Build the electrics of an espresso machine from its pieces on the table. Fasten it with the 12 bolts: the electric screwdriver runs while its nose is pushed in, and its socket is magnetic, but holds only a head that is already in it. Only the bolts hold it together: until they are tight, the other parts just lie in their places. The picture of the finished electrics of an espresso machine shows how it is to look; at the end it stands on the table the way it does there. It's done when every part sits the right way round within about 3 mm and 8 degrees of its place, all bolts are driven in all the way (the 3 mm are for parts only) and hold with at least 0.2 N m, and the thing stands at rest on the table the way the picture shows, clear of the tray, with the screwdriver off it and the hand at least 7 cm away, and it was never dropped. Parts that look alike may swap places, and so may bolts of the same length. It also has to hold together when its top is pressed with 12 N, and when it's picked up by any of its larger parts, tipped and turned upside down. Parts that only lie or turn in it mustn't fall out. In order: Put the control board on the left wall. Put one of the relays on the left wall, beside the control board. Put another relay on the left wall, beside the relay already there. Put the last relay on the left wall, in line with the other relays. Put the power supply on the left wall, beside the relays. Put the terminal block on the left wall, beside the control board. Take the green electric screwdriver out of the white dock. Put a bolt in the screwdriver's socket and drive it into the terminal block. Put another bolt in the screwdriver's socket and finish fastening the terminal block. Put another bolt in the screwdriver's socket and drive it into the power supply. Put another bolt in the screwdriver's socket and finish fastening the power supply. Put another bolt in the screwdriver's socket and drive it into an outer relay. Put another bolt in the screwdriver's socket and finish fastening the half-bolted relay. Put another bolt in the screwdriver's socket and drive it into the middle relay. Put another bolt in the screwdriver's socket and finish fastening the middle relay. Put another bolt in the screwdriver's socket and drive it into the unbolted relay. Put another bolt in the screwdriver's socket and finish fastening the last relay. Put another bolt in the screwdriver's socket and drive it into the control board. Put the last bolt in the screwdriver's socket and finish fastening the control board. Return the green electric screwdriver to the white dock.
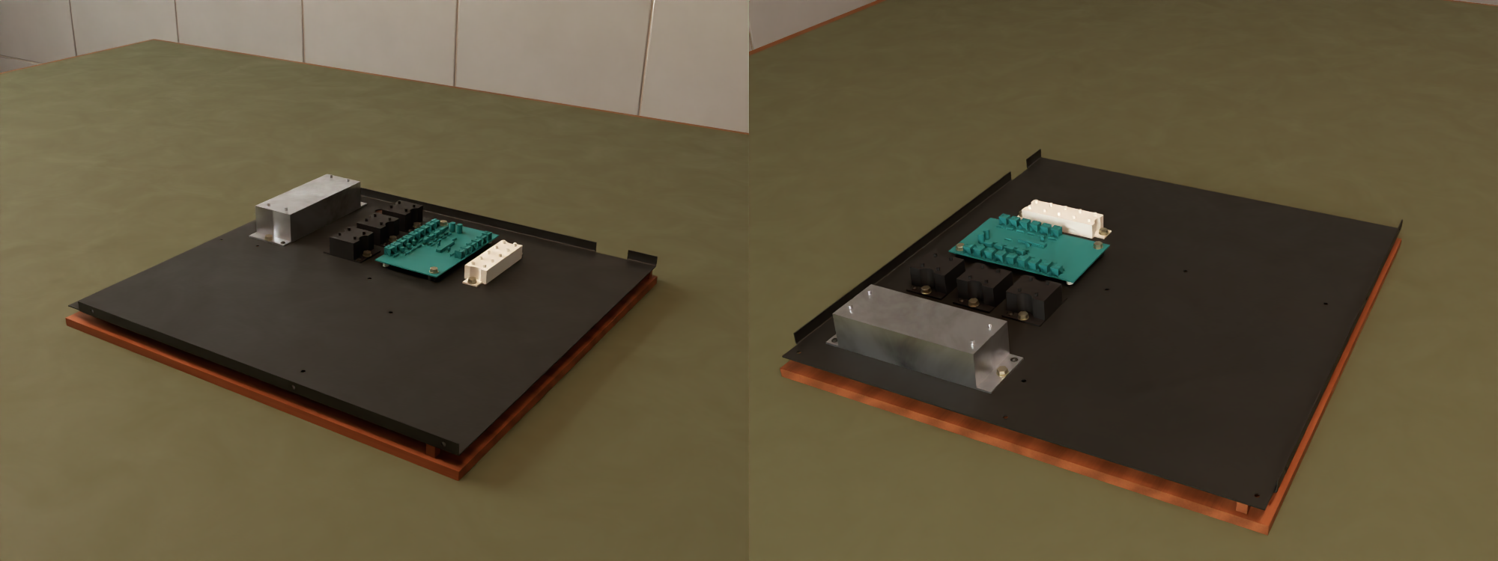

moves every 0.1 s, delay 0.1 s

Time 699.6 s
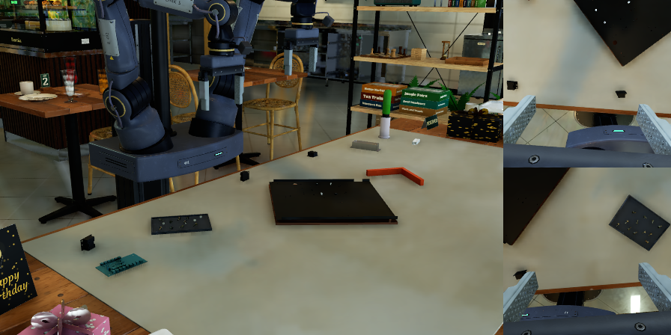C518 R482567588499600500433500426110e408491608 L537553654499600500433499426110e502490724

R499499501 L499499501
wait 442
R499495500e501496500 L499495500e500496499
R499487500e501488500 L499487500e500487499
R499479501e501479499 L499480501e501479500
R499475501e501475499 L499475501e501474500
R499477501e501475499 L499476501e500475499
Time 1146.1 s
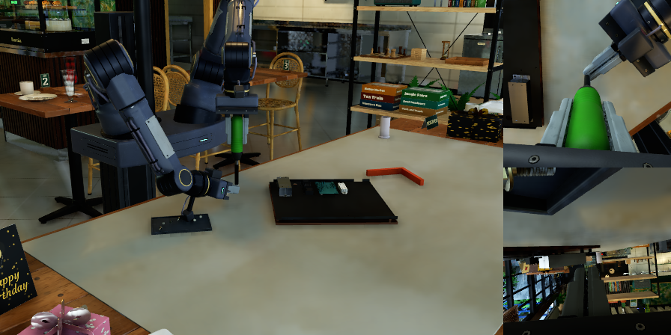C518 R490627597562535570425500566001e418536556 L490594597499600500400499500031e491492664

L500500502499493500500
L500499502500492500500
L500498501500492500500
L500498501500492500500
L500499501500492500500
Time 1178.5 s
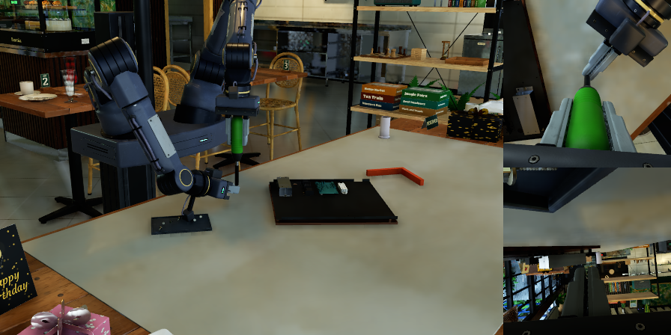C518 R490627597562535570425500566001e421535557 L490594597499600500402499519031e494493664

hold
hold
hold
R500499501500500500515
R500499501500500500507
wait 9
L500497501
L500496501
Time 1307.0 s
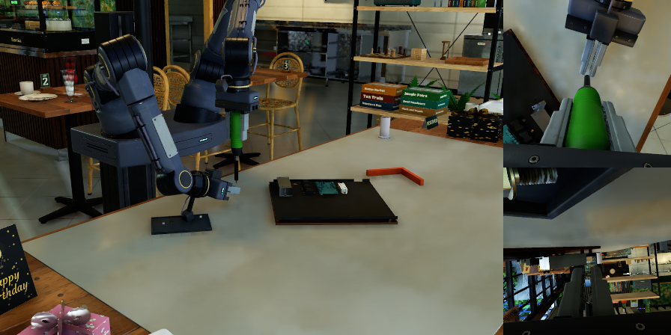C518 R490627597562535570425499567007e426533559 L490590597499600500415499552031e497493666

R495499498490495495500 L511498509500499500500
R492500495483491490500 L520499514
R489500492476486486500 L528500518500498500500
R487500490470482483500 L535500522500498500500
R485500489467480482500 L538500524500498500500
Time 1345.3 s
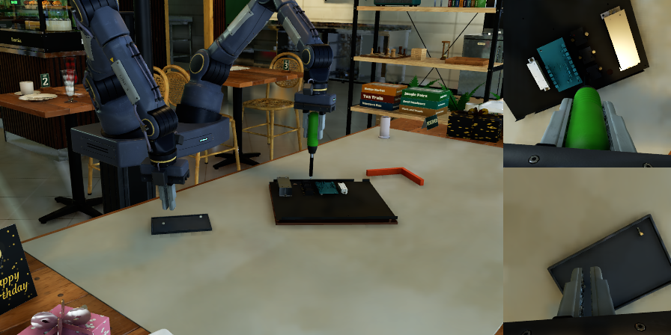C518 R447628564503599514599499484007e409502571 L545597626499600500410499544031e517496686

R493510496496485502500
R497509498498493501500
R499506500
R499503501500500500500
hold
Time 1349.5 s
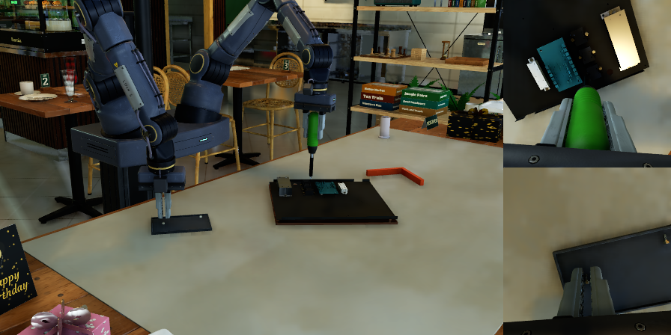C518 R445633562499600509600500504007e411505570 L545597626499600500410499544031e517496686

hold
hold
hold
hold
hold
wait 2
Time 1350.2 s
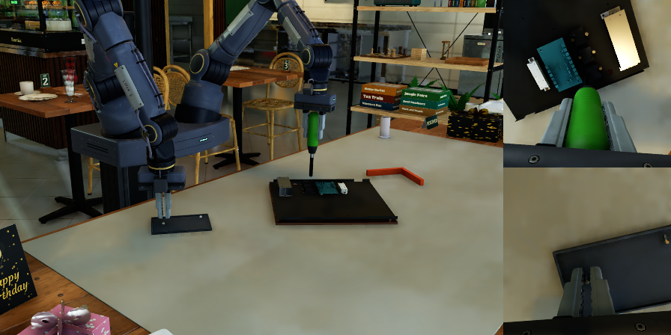C518 R445633562499600509600500504007e411505570 L545597626499600500410499544031e517496686

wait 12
R499500501 L500499501
R499501501500499500500 L500501502
R499503501 L500504502
R499505501499499500500 L500506501
R499506500 L500505500
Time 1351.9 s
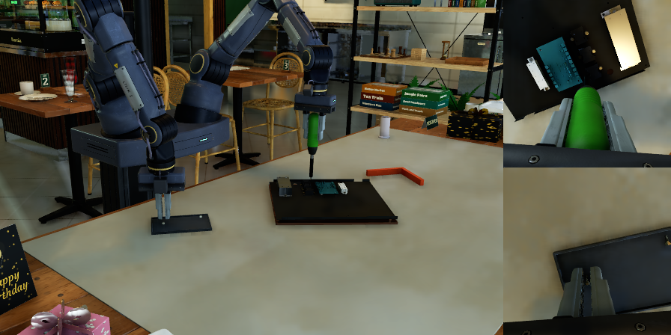C518 R445633562499600509600500505007e411505569 L545598626499600500410499544031e518496686

R499505501500499500500 L499504501
R499504501 L499503501
L499502501
R499501500 L499501501
L499501501
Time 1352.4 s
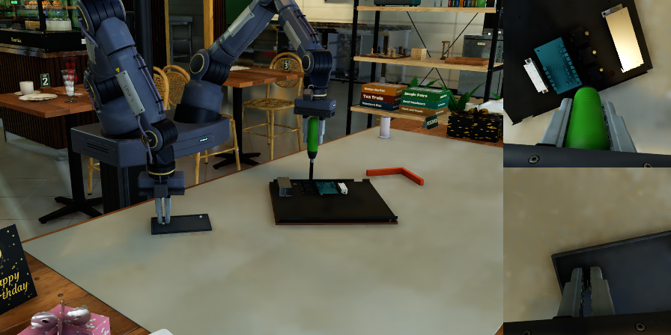C518 R445636562499600509600500506007e413507568 L545601626499600500410499544031e518497685

L499501501
L499501501
L499501501
L499501500
hold
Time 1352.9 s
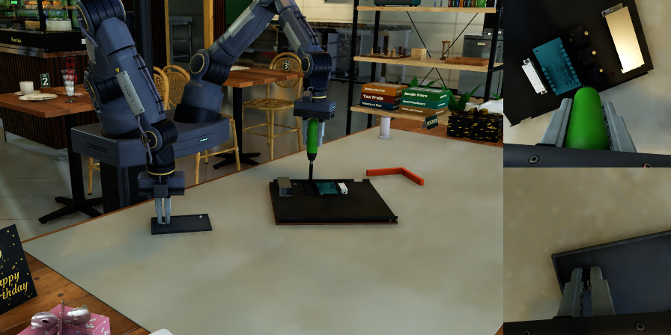C518 R445636562499600508600500506007e413507568 L545602626499600500410499544031e519498685

hold
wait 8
R500500501500500500493
hold
L500499501
hold
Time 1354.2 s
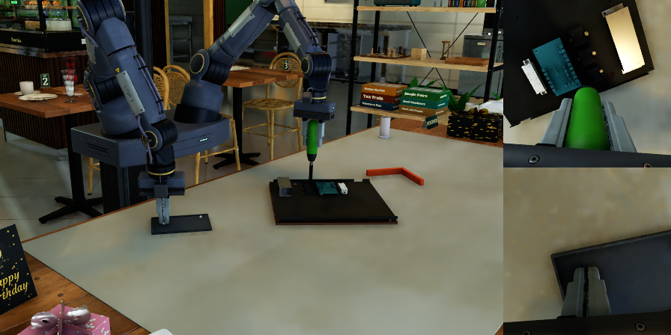C518 R445636562499600509600500506002e413507568 L545603626499600500410499544031e519498685

hold
L499500501
L499501501
L499503501
L499504501
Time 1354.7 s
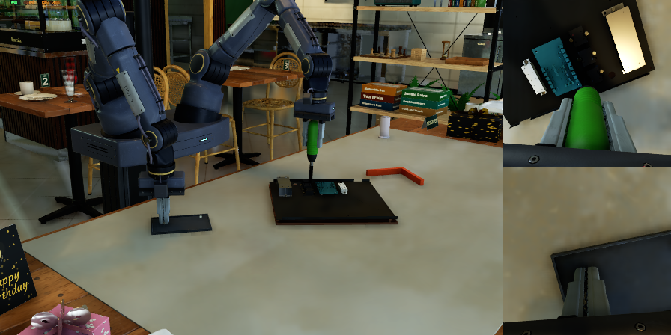C518 R445636562499600508600500506001e413507568 L545603626499600500410499544031e519498684

L500505501
L500505501
L500505501
hold
L499504501
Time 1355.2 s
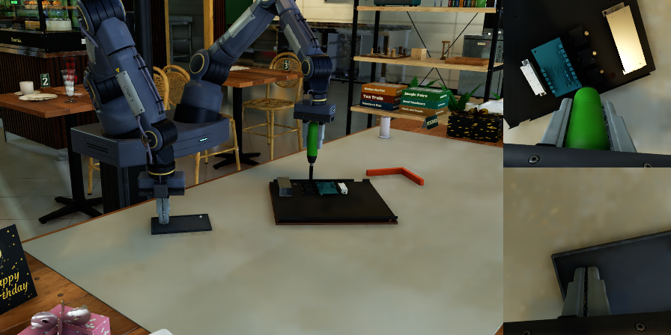C518 R445636562499600508600500506001e413507568 L545604626499600500410499544031e519499684

hold
L499505501
hold
hold
hold
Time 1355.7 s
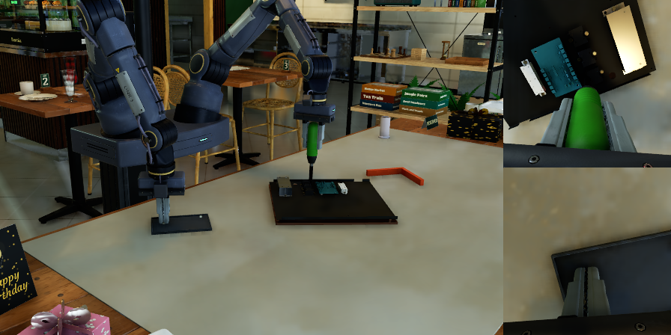C518 R445636562499600508600500506001e413507568 L545604626499600500410499544031e519499684

hold
hold
hold
hold
L499504501
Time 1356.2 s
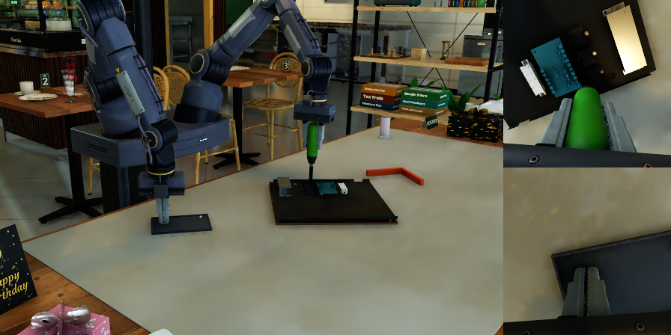C518 R445636562499600509600500506001e413507568 L545605626499600500410499544031e519499684

hold
L500505501
hold
hold
hold
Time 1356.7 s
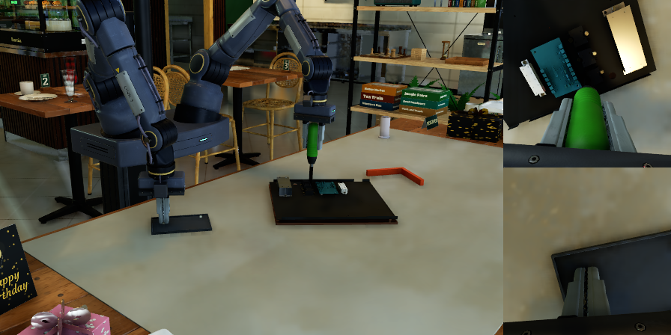C518 R445636562499600508600500506001e413507568 L545605626499600500410499544031e520499684

hold
hold
hold
hold
hold
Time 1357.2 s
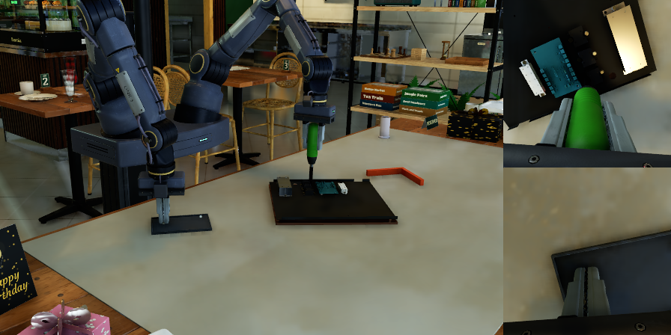C518 R445636562499600509600500506001e413507568 L545605626499600500410499544031e520499684

hold
hold
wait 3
R499499500 L499502501
R499497500 L499501501
R500494501 L499498501
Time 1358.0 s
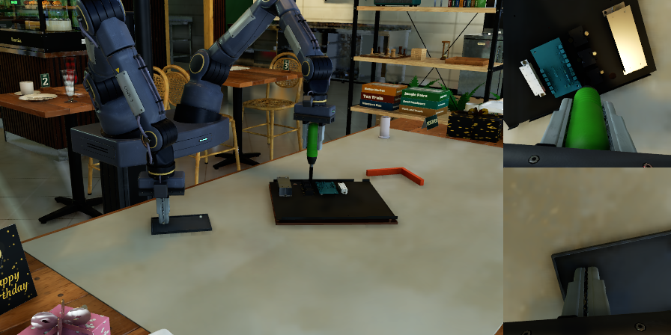C518 R444636562499600509600500506001e413507568 L545605626499600500410499544031e520499684

R500491501 L500494501
R500489501 L500490501
R499488502 L500484501
R499490502 L499481501
R500493501 L499482500
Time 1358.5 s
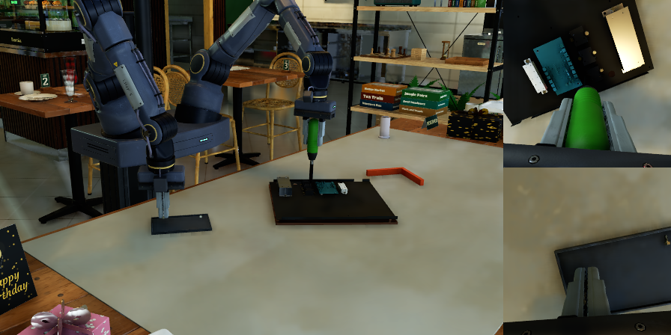C518 R445632562499600508600500506001e410504570 L545601626499600500410499544031e518497685

L499487500
L500490500
hold
hold
L499499501
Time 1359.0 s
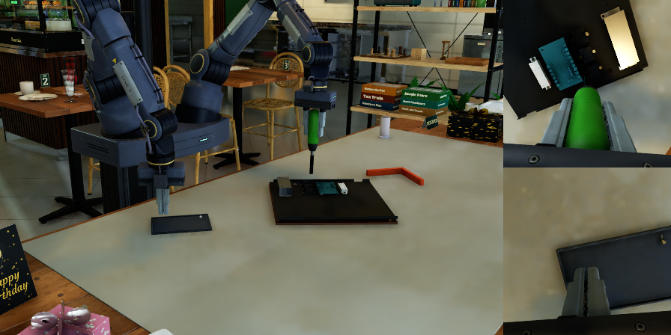C518 R445630562499600509600500506001e410503571 L545595626499600500410499544031e517495687

hold
R499499501
hold
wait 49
R501499502501504500500 L496498499
R503498503502509499500 L491497497
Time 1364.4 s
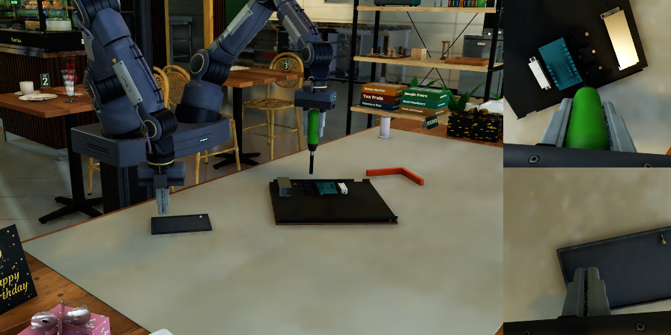C518 R445630563499600509600500505001e410503571 L545595626499600500410499544031e517495687

R506496506504517499500 L483495492
R509494509507527499500 L473493486500498500500
R512494511510535499500e500501500 L465492481
R515495512511539499500 L462492479500498500500
R517495513513541500500 L460492478500497500500
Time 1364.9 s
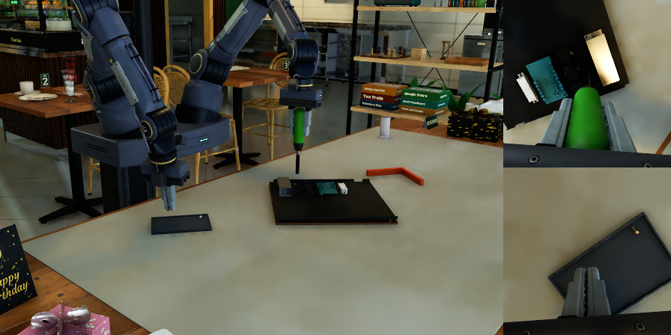C518 R450628567507598519592501460001e409503571 L532593619499600500409499542031e513493684

R516495513515541502500 L460491478500497500500
R515495513516541504500 L459491478499498500500
R515496514518540505500 L459490478499498500500
R515497513519539505500 L460491480500497500500
R516497513519538507500 L460491479500497500500
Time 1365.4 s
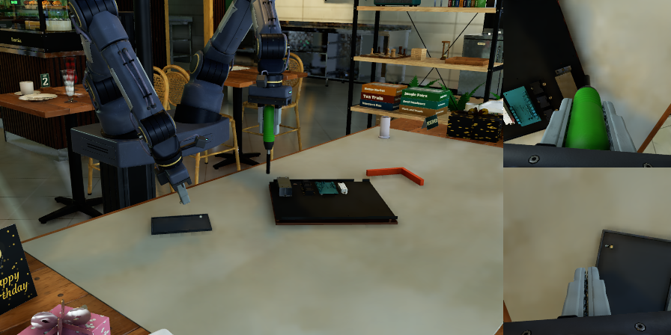C518 R459626573523590536537526411001e408505569 L510588606499600500407499537031e504491676

R516497513521536509500 L462493480
R515497513522536509500 L467497483500498501500
R515498513523535511500 L476502488
R515498513524533512500 L485506493499499500500
R516499513526533513500 L492508497
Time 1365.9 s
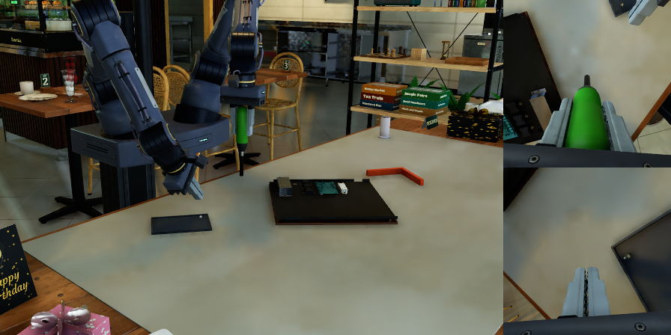C518 R467625580537578550469562428001e410510566 L493588597499600500406499534031e496492667

R515500512527532514500 L497507500
R515500512528530515500 L500504501
R516500513529529516500
R516500513529527517500
R515501513530525518500
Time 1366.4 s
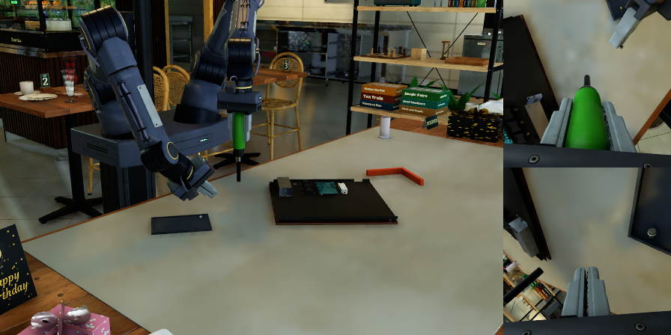C518 R476625586550561562425566496001e415517563 L492591596499600500406499534031e496493665

R515502513532524519500
R515502512532522519500
R515502512531520518500
R515503513528517517500e515520498
R514502514522512513500
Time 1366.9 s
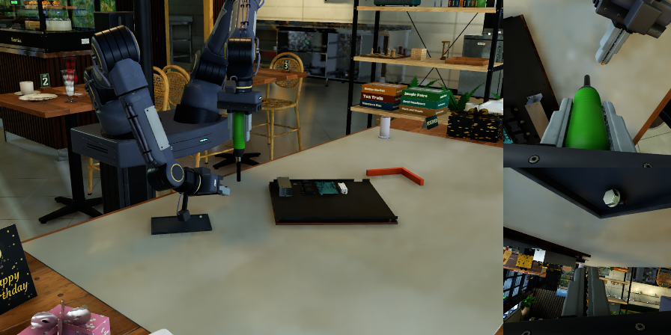C518 R485627592560539570421515560001e424530560 L492591596499600500406499534031e496493665

R514500514515508508500
R511498511508504504500
R507497508
R503498505
hold
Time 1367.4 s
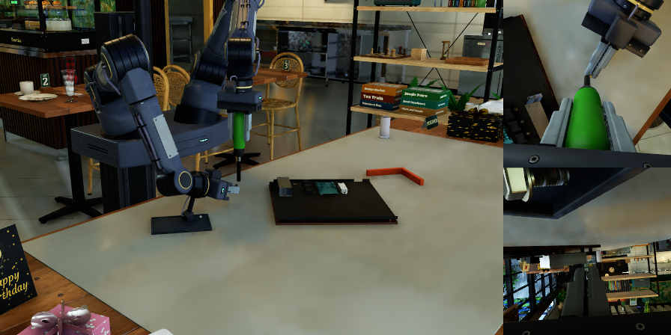C518 R490627597562534571425500566001e427533560 L492591596499600500406499534031e496493665

hold
hold
hold
hold
hold
hold
hold
R500499502
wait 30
L499499502
L498500503
L497501504
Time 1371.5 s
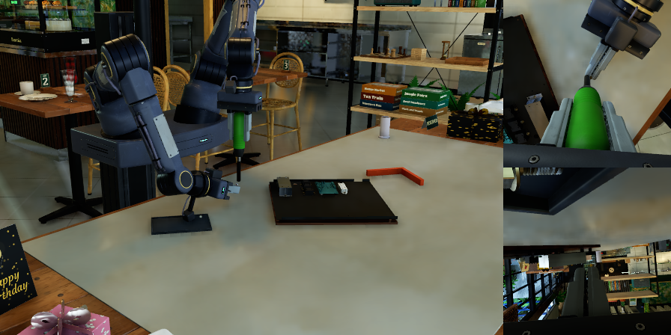C518 R490627597562534570425500566001e427533560 L492591596499600500406499534031e496493665

L497502505
L498502504
L499501503
L499501502
hold
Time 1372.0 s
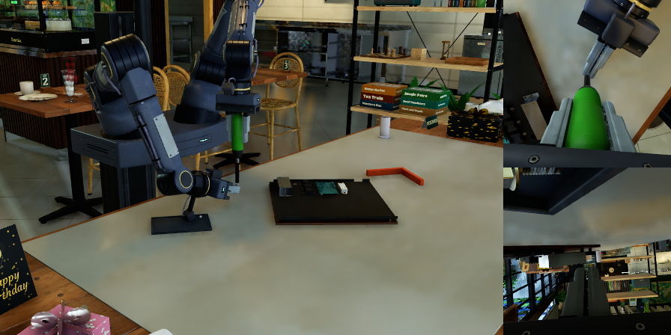C518 R490627597562534570425500566001e427533560 L491592598499600500406499534031e495493665

L499500502
L500501502
L500502501500498500500
L500501501500495500500
L500500501500493500500
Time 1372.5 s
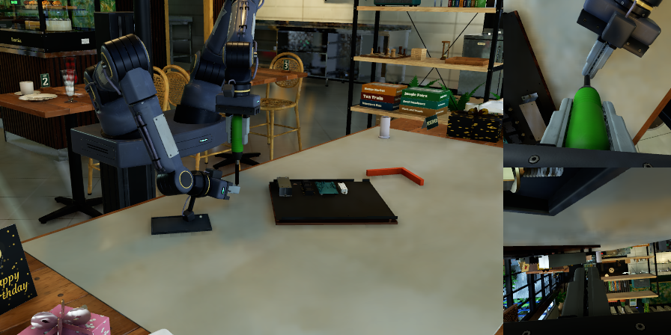C518 R490627597562534570425500566001e427533560 L491594598499600500405499531031e495493665

L500499501500492500500
L500499501500492500500
L500500501500492500500
L499500501500492500500
L499499501500492499500
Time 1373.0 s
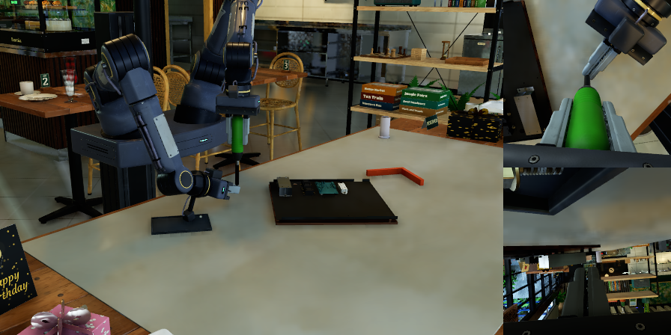C518 R491627597562534570425500566001e427533560 L491594598499600500402499519031e494493664

L500499501500494499500
L500499501500497500500
hold
hold
hold
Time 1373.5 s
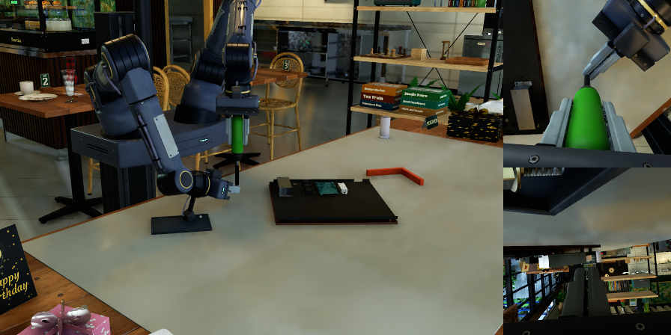C518 R491627597562534570425500566001e427533560 L491594598499600500401499510031e493493664

hold
hold
R500499501500500501514
R500499501500500501507
hold
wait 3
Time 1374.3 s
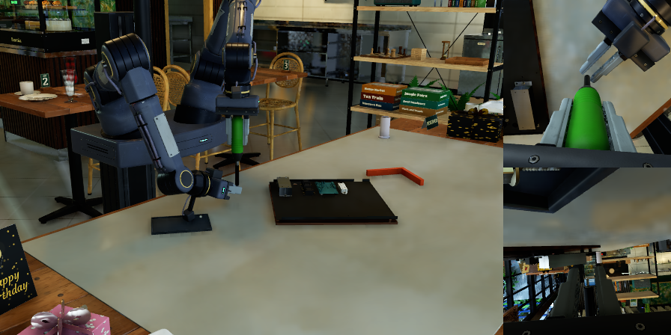C518 R491627597562535570425499566015e427532560 L491594598499600500401499510031e493493664

hold
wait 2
L500497502
L500496502
L500494502
L499493501
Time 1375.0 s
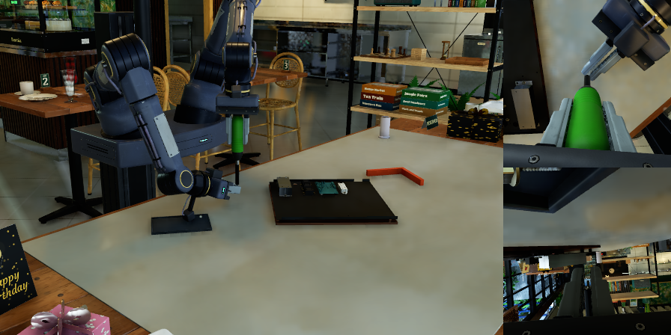C518 R491627597562535570425499566007e427532560 L491593598499600500401499510031e493492664

L499492501
L500492501
L500493501
hold
hold
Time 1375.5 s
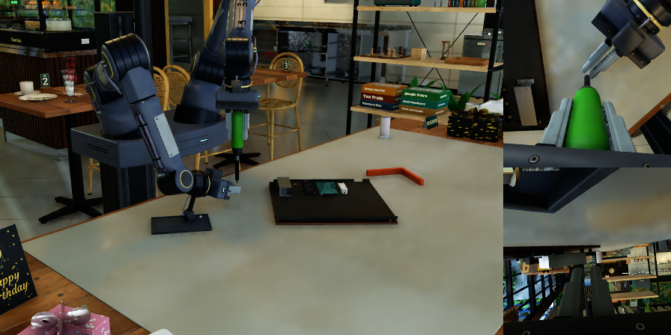C518 R491627597562535570425499566007e427533560 L490590598499600500401499510031e493491666

L500498501
hold
hold
hold
hold
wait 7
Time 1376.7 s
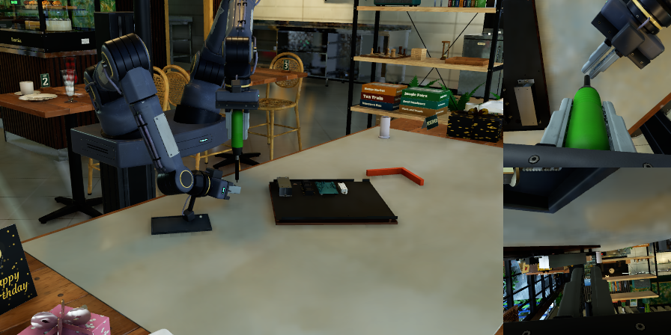C518 R491627597562535570425499566007e427533560 L490590598499600500401499510031e493491666

hold
hold
hold
hold
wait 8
R499499500498500498503 L502498503
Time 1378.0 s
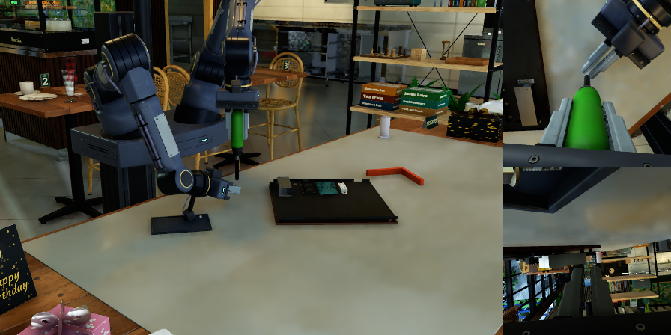C518 R491627597562535570425499566007e427533560 L490590598499600500401499510031e493491666

R498500499494498496500 L507498505500501500500
R497500498488494493500 L514499509500503500500
R496500496479489488500 L524499514500504500500
R494500494472485484500 L533499518499505500500
R493501494468482482500 L538499521499507500500
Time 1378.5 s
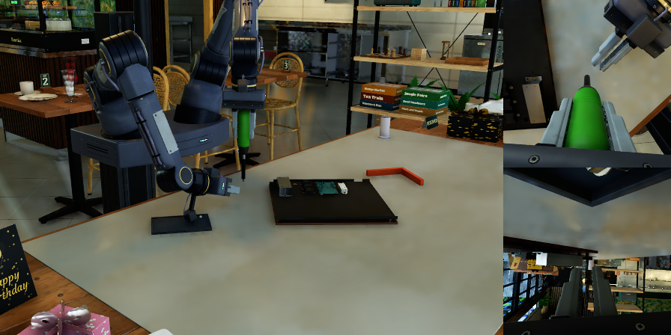C518 R489627596560540569421520558010e426530561 L497590601499600500401499514031e496491669

R492501493467479481500 L541499522500507500500
R492500492466476480500 L543500523501507500500
R491500491467475481500 L543500523500507500500
R491500491468474483500 L542500523500507499500
R491500491468472484500 L542499523500507499500
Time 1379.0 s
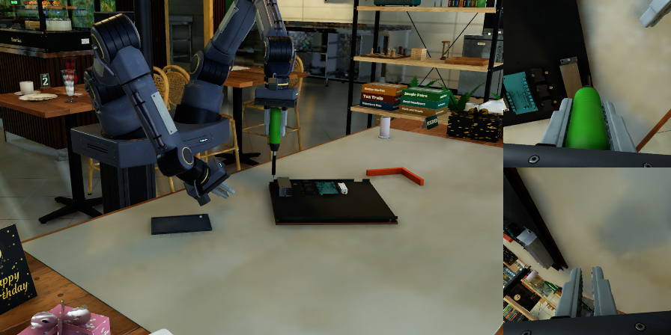C518 R485627591552560561425567498010e421521563 L519591612498600500404499526031e506491678

R492500491469470485500 L541499522500507500500
R491500491471468486500 L541500522500507500500
R491500492472467488500e503486508 L539501521500507500500
R491500491473466488500 L535502519500506499500
R491499491474464489500 L527506515500505499500
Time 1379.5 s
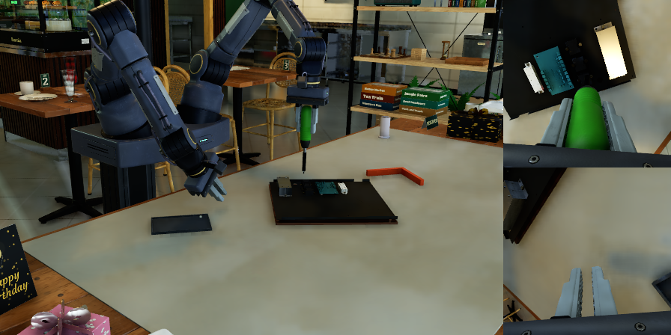C518 R481628586540578547468560427010e419513566 L541592623499600500408499539031e514494686

R490499490475463491500 L518508510500504500500
R491499490477463493500 L508507505
R491500490478462494500 L502504502
R491499490479461495500 L500501501
R491499491480460497500e511490514
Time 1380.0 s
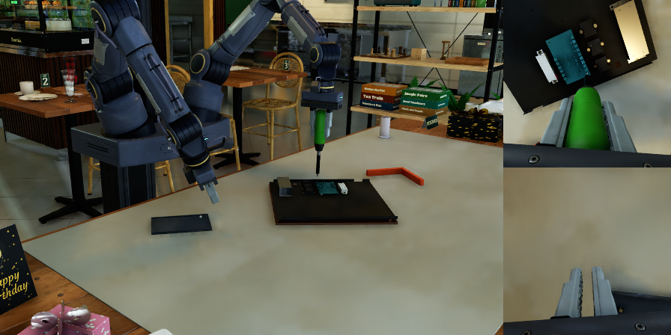C518 R476628581526591532537521410010e421507571 L550596628499600500410499544031e519496688

R491499491481459498500
R490498491482458500500
R490498490484458502500
R491499491486459503500
R491501491488460504500
